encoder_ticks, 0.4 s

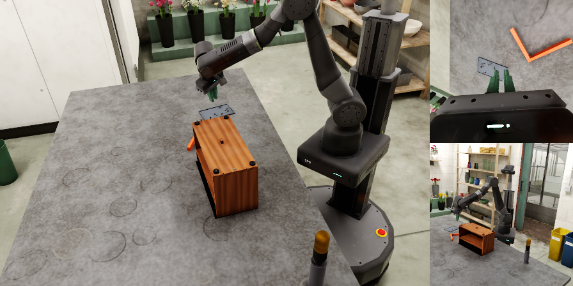R joints 50 34 82 -18 68 -129, 285 -462 163, -25 -16 -96, 97 -7 -24, 10. Torso joints 355. Base. Camera 1167 478 867, -55 -60 -59, -69 72 -8
2613,2431,2985,1840,2821,576,10,355,0,0,2048

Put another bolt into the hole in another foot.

2748,2513,2929,1955,2762,394,10,355,0,0,2048
